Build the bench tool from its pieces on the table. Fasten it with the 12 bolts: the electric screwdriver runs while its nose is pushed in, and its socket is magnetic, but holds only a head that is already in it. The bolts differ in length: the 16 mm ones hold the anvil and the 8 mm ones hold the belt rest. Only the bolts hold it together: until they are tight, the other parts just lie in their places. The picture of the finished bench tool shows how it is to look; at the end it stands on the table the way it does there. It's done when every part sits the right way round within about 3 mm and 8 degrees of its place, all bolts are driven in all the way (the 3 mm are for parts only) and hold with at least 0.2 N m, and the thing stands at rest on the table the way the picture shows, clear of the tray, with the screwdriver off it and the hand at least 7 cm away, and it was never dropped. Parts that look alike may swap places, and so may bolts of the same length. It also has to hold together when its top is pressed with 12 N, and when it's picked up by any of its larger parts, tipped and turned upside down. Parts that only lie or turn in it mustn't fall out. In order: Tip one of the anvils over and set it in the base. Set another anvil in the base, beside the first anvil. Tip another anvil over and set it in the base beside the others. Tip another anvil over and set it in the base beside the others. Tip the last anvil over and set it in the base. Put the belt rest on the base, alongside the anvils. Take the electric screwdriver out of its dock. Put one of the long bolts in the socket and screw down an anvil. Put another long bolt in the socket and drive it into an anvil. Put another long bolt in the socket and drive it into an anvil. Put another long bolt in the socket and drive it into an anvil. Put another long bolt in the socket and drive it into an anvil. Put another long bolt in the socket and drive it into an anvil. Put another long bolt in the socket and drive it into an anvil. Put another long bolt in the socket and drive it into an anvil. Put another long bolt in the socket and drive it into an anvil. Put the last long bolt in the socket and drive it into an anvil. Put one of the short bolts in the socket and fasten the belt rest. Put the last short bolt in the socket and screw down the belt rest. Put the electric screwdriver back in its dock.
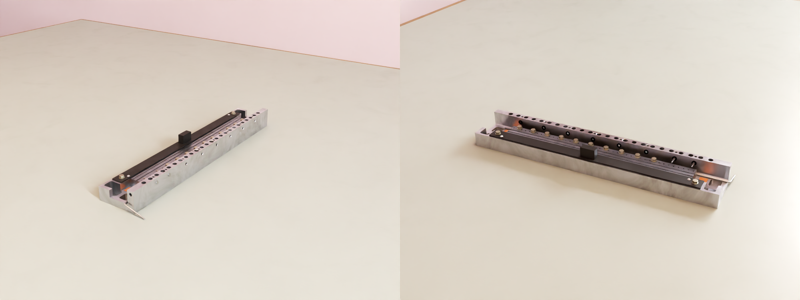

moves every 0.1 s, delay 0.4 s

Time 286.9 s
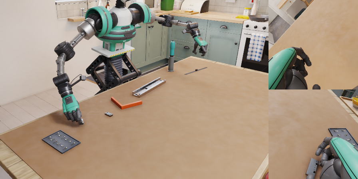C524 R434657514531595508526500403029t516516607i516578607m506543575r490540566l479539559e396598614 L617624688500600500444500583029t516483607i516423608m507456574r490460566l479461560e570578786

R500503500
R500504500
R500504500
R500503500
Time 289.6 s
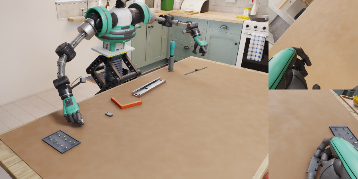C524 R434659514531595508526500403022t517520606i517571607m506543574r490540566l479539559e397599614 L617624688500600500444500583029t516483607i516423608m507456574r490460566l479461560e570578786

Rt500505499i501494499m500500497r500501497l501501498
Rt500506498i501493498m500500497l501501498
Rm500500497r500501498
R500500500t500507498i501492497r500501498l500501498
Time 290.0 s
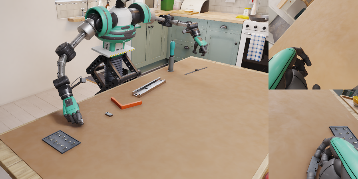C524 R434659514531595508526500403021t517521606i517571607m506543570r490540562l479539556e397599614 L617624688500600500444500583029t516483607i516423608m507456574r490460566l479461560e570578786

Rt500508498m500501498r500501498
Ri501491497m500501498r500501498l500501498
Rt500509497m500501498r500501498
Ri501490496m500501498r500501498l500501498
Rm500500498
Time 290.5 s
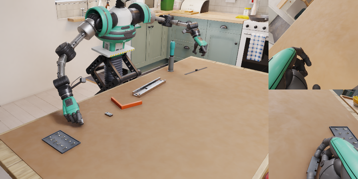C524 R434659514531595508526500403022t517521607i517571608m506544566r490542559l479541553e397599614 L617624688500600500444500583029t516483607i516423608m507456574r490460566l479461560e570578786

Rm500500498
Rr499500499
hold
hold
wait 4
